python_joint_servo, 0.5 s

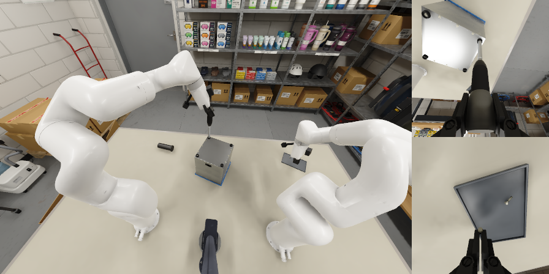R joints -58 23 41 123 -37 52 -40, 478 -518 819, -18 -19 -97, 74 -68 0, 2. L joints -1 -5 23 101 25 72 115, 490 52 1154, 6 -42 -91, 99 14 0, 34. Camera -81 9 1568, 68 8 -73, 11 -99 0
right.servo_j([-1.018, 0.402, 0.718, 2.147, -0.648, 0.914, -0.691])
right.gripper.move(0.002)
left.servo_j([-0.010, -0.093, 0.403, 1.767, 0.433, 1.251, 2.012])
left.gripper.move(0.034)

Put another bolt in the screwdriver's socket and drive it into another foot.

left.servo_j([-0.012, -0.088, 0.400, 1.761, 0.431, 1.254, 2.008])
left.gripper.move(0.020)
